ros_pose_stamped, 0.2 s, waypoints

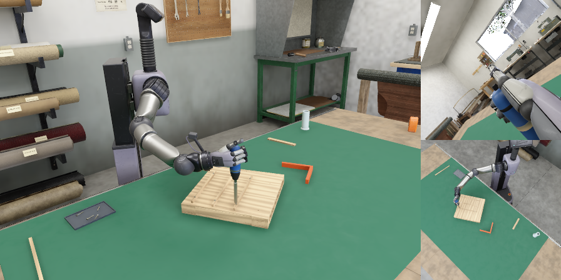R 345 -693 244, 89 42 16, 41 -91 7, 0, tips 57 79 66, 18 42 78, 4 35 74, -10 39 73. Base. Camera 108 -1641 654, 12 92 -37, 99 -15 -4
pose: {position: {x: 0.3450, y: -0.6928, z: 0.2441}, orientation: {x: -0.626, y: -0.164, z: -0.749, w: 0.139}}
gripper: {position: 0.0000}
thumb: {thumb_x: 0.0574, thumb_y: 0.0789, thumb_z: 0.0663}
index: {index_x: 0.0181, index_y: 0.0422, index_z: 0.0780}
middle: {middle_x: 0.0041, middle_y: 0.0354, middle_z: 0.0739}
ring: {ring_x: -0.0097, ring_y: 0.0388, ring_z: 0.0735}
base: {forward: 0.0000, left: 0.0000, turn_left: 0.000}

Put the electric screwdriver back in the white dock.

pose: {position: {x: 0.3449, y: -0.6933, z: 0.2619}, orientation: {x: -0.628, y: -0.165, z: -0.748, w: 0.138}}
thumb: {thumb_x: 0.0541, thumb_y: 0.0803, thumb_z: 0.0665}
index: {index_x: 0.0182, index_y: 0.0406, index_z: 0.0736}
middle: {middle_x: 0.0041, middle_y: 0.0357, middle_z: 0.0689}
ring: {ring_x: -0.0097, ring_y: 0.0381, ring_z: 0.0701}
base: {forward: 0.0000, left: -0.0001, turn_left: 0.000}
